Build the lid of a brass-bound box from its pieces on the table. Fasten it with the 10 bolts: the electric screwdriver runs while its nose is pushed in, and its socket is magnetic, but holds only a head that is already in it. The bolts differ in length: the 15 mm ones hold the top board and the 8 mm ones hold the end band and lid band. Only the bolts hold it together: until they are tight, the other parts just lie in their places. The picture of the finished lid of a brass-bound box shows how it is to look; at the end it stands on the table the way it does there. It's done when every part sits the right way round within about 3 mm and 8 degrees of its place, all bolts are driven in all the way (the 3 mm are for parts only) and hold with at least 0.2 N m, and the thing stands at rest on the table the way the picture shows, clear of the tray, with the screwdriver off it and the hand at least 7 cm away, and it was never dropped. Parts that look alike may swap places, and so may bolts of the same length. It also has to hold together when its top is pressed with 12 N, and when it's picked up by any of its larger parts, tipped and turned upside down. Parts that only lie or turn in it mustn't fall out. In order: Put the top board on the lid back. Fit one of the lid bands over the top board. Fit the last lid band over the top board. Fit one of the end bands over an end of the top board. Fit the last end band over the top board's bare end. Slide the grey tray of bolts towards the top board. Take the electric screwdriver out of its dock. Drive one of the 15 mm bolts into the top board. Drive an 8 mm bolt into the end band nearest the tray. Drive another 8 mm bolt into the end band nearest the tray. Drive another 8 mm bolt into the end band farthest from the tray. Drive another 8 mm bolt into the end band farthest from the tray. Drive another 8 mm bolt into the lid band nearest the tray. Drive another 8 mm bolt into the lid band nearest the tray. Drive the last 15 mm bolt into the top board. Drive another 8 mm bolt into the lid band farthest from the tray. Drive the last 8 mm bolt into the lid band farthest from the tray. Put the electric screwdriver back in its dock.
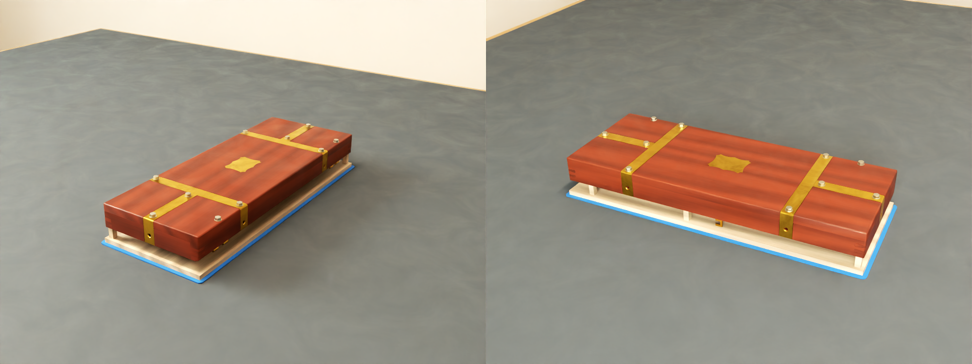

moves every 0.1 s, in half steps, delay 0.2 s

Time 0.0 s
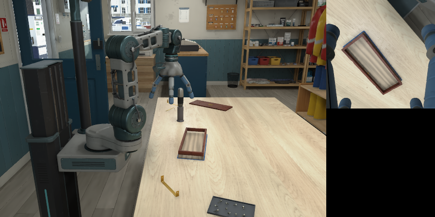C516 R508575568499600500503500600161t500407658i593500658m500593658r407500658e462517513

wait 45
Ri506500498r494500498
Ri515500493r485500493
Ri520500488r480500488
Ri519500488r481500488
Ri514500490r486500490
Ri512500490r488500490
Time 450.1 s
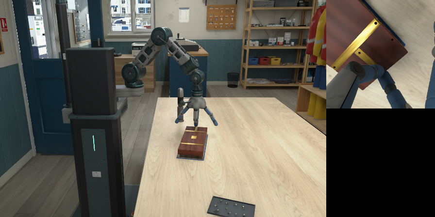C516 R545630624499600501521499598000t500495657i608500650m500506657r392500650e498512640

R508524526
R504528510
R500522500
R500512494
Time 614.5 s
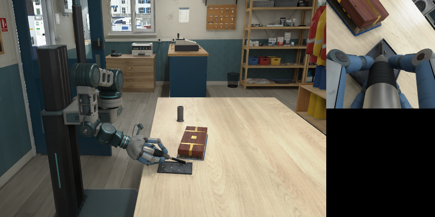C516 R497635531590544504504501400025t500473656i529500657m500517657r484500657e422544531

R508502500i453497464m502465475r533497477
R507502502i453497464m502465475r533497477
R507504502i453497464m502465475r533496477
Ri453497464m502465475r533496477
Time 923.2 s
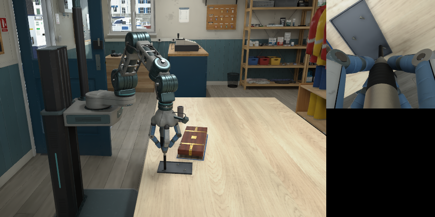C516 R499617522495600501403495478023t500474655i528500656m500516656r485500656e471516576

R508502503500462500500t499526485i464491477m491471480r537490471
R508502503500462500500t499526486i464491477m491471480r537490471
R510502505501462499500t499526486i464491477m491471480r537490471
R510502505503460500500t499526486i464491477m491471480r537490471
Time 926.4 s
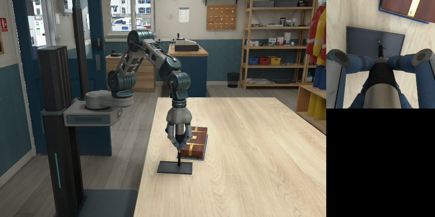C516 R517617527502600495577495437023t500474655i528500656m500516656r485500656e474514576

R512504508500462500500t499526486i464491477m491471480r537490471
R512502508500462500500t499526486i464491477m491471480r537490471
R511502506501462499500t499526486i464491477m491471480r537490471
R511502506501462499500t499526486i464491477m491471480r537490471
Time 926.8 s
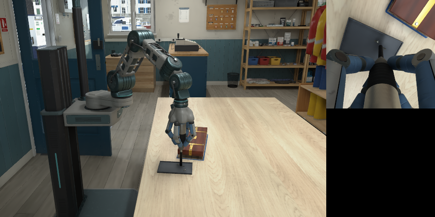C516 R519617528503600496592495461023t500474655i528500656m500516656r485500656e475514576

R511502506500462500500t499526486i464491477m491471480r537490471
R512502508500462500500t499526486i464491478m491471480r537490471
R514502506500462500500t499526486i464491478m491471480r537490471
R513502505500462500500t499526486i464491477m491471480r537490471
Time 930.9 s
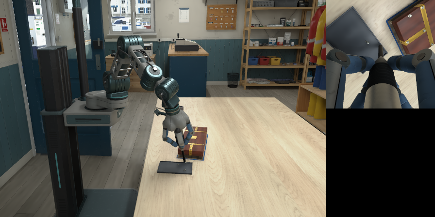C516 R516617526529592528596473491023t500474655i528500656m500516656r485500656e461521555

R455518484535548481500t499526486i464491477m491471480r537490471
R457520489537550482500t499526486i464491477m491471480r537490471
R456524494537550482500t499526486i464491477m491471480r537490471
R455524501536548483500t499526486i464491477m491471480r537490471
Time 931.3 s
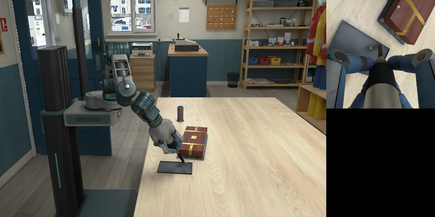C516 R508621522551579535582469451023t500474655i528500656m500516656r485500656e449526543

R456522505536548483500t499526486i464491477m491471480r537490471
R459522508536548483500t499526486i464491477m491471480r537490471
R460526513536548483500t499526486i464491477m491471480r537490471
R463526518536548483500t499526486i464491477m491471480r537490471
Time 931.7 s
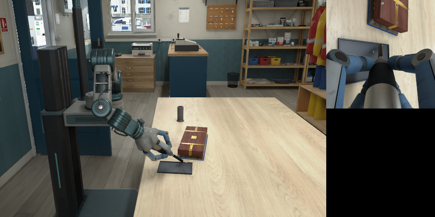C516 R500626523572562532555478419023t500474655i528500656m500516656r485500656e435532536

R467526523535548484500t499526486i464491477m491471480r537490471
R475522523530542486500t499526486i464491477m491471480r537490471
R482520519522530491500t499526486i464491477m491471480r537490471
R488514511513518493500t499526486i464491477m491471480r537490471
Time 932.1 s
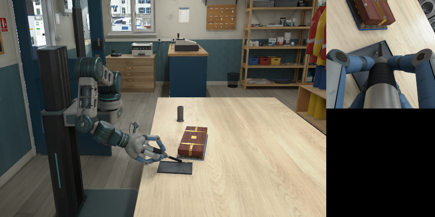C516 R494631526587546518522496403023t500474655i528500656m500516656r485500656e422540532

R494506505t499526486i464491477m491471480r537490471
R497500503501500501500t499526486i464491477m491471480r537490471
Rt499526486i464491477m491471480r537490471
Rt499526486i464491477m491471480r537490471
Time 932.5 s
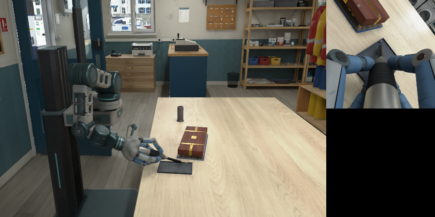C516 R492633527590543513514501401023t500474655i528500656m500516656r485500656e419544531

Rt499526486i464491477m491471480r537490471
Rt499526486i464491477m491471480r537490471
Rt499526486i464491477m491471480r537490471
Rt499526486i464491477m491471480r537490471
Rt499526486i464491477m491471480r537490471
Rt499526486i464491477m491471480r537490471
Rt499526486i464491477m491471480r537490471
Rt499526486i464491477m491471480r537490471
Rt499526486i464491477m491471480r537490471
Rt499526486i464491477m491471480r537490471
Rt499526486i464491477m491471480r537490471
Rt499526486i464491477m491471480r537490471
Rt499526486i464491477m491471480r537490471
Rt499526486i464491477m491471480r537490471
Rt499526486i464491477m491471480r537490471
Rt499526486i464491477m491471480r537490471
Rt499526486i464491477m491471480r537490471
Rt499526486i464491477m491471480r537490471
Rt499526486i464491477m491471480r537490471
Rt499526486i464491477m491471480r537490471
Rt499526486i464491477m491471480r537490471
Rt499526486i464491477m491471480r537490471
Rt499526486i464491477m491471480r537490471
Rt499526486i464491477m491471480r537490471
Rt499526486i464491477m491471480r537490471
Rt499526486i464491477m491471480r537490471
R501500504500502500500t499526486i464491477m491471480r537490471
R509504516500510500500t499526486i464491477m491471480r537490471
R515508525500516500500t499526486i464491477m491471480r537490471
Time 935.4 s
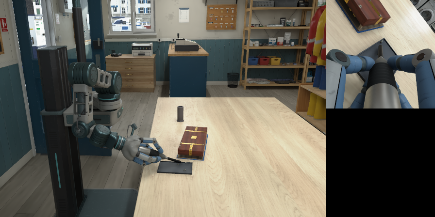C516 R492633528589543513514501401023t500474655i528500656m500516656r485500656e419543531

R515506522500512500500t499526486i464491477m491471480r537490471
R514504512500508500500t499526486i464491477m491471480r537490471
R511502503t499526486i464491477m491471480r537490471
R510502502t499526486i464491477m491471480r538490470
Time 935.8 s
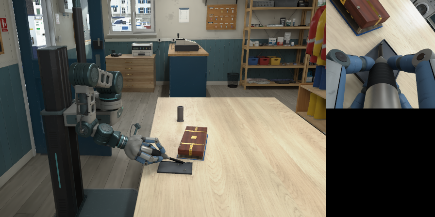C516 R495634531590543506506501400023t500474655i528500656m500516656r485500656e420544532

R511502500t499526486i464491477m491471480r538490470
R511500500t499526486i463491477m491471480r537490471
R510500502t499527485i463491477m491471480r537490471
R508500500t499527485i463491477m491471480r537490471
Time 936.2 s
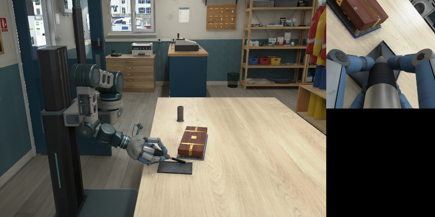C516 R497635532591542505505501400023t500474655i528500656m500516656r485500656e422545532

R507502502t499526486i463491477m491471480r537490471
R507502502t499526486i463491477m491471480r537490471
R507504502t499527485i463491477m491471480r537490471
R508502503500498503500t499527485i463491477m491471480r537490470
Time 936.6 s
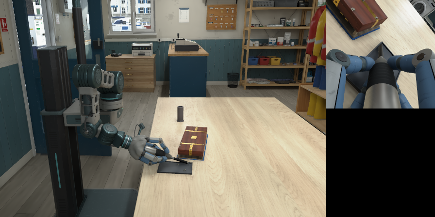C516 R499635532591542504504501400023t500474655i528500656m500516656r485500656e423546532

Rt499527485i463491477m492471480r537490470
R507498502t499526486i463491477m492471480r537490471
R507496502t499526486i463491477m492471480r537490471
R507496502503500503500t499526486i463491477m492471480r536490472
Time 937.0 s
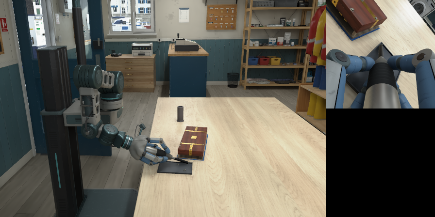C516 R500635531591542504504501400023t500474655i528500656m500516656r485500656e424546532

R506496503511504503500t499527485i463491477m492471480r536490472
R503498503520508504500t499526486i463491477m492471480r536490472
R503498503525510504500t499526486i463491477m492471480r537490471
R503500503528512504500t499526486i463491477m492471480r537490471
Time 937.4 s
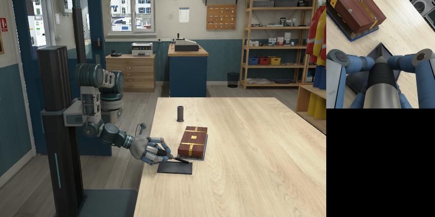C516 R500634531590543505502506400023t500474655i528500656m500516656r485500656e425544532

R503500503531512504500t499526486i463491477m492471480r537490472
R503500503531512504500t499526486i463491477m492471480r537490472
R503500503530512505500t499527485i463491477m492471480r537490471
R504500504530512505500t499526486i463491477m492471480r537490471
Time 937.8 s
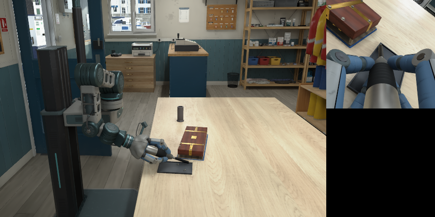C516 R500635532590543506493527404023t500474655i528500656m500516656r485500656e425544532

R504500504530512505500t499526486i463491477m492471480r537490471
R504500504531512504500t499526486i463491477m492471480r537490471
R504500504531514504500t499527485i463491477m492471480r537490471
R504500504530512505500t499527485i463491477m492471480r537490471
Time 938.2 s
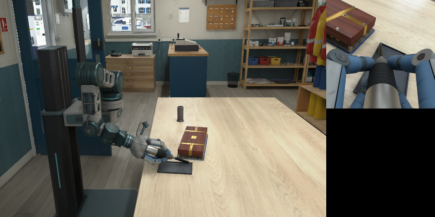C516 R500635532589544507483546413023t500474655i528500656m500516656r485500656e426544532

R504500504530512505500t499526486i463491477m492471480r537490471
R504500504530512505500t499526486i463491477m492471480r537490471
R504500504531512504500t499526486i463491477m492471480r537490471
R506498503531512504500t499526486i463491477m492471480r537490471
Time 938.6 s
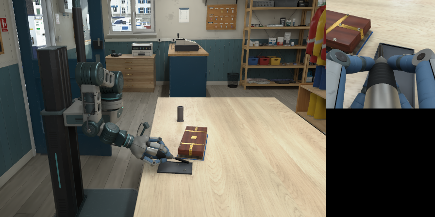C516 R500635532589545507474563427023t500474655i528500656m500516656r485500656e426543532

R506498503530512505500t499527485i463491477m492471480r537490471
R506498503530512505500t499526486i463491477m492471480r537490472
R503498503531512504500t499526486i463491477m492471480r537490471
R501498501531512504500t499526486i463491477m492471480r537490471
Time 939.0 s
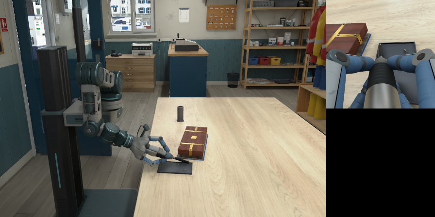C516 R500635533589545509466577445023t500474655i528500656m500516656r485500656e426543532

R504498502530512505500t499526486i463491477m492471480r537490471
R504498502530514505500t499526486i463491477m492471480r537490472
R503498503528514504500t499526486i463491477m492471480r537490472
R503500503528512504500t499526486i463491477m492471480r537490471
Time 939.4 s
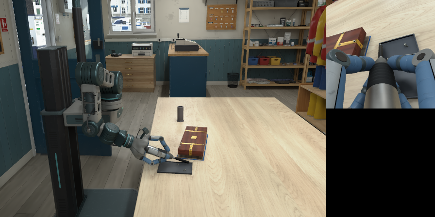C516 R500634533589545511460586467023t500474655i528500656m500516656r485500656e426543532

R504500502525510504500t499526486i463491477m492471480r537490471
R504498502t499526486i463491477m492471480r537490471
R504498502493496501500t499526486i463491477m492471480r537490472
R504500502477490499500t499526486i463491477m492471480r536490472
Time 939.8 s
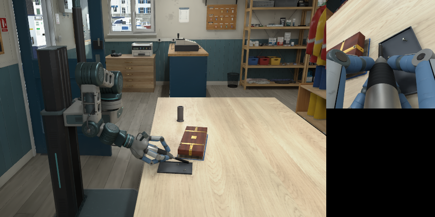C516 R500634533589545511457589487023t500474655i528500656m500516656r485500656e426543531

R503500500472488499500t499526486i463491477m492471480r537490472
R503500500470486498500t499526486i463491477m492471480r537490471
R504500499470486498500t499526486i463491477m492471480r537490471
R504502499470486498500t499526485i463491476m492471479r537490471
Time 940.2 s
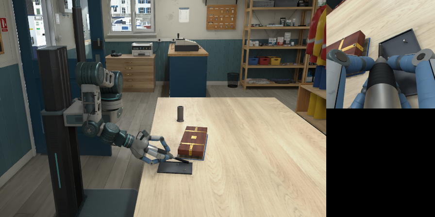C516 R500634533589545510459587471023t500474655i528500656m500516656r485500656e426543532

R503502500470486498500t499526486i463491477m492471480r536490472
R503500500469486499500t499526486i463491477m492471480r537490472
R503500500469486499500t499526486i463491477m492471480r537490471
R506500500470486498500t499526486i463491477m492471480r537490471
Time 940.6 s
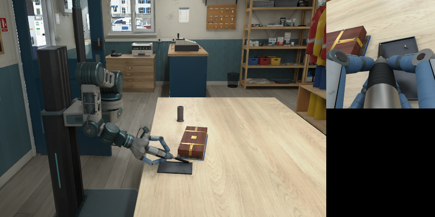C516 R500635533589545509466579449023t500474655i528500656m500516656r485500656e426543532

R503500500472486499500t499526486i463491476m492471480r537490471
R503500500470486500500t499526486i463491477m492471480r537490472
R503500500469486499500t499526486i463491476m492471480r537490471
R504502499470486498500t499526486i463491476m492471480r537490471
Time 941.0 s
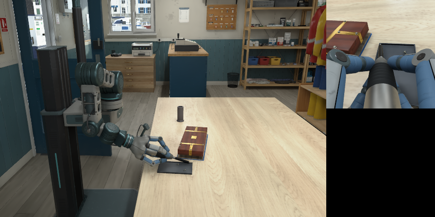C516 R500635532589545508473566430023t500474655i528500656m500516656r486500656e426543532

R504500499470486498500t499526486i463491476m492471480r537490471
R503498500469486499500t499526486i463491477m492471480r536490472
R503498500469486499500t499526486i463491477m492471480r536490472
R504498499470486498500t499526486i463491476m492471480r537490471
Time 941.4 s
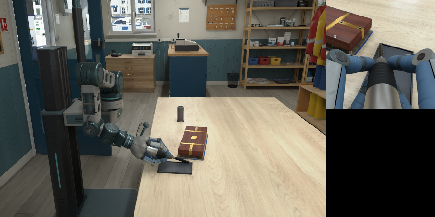C516 R500635532590544507482550415023t500474655i528500656m500516656r485500656e425544532

R504498499470486498500t499526486i463491476m492471480r537490471
R504498499469486499500t499526486i463491477m492471480r536490472
R504498499469486499500t499526486i463491476m492471480r536490472
R504500499470486498500t499526486i463491476m492471480r537490471
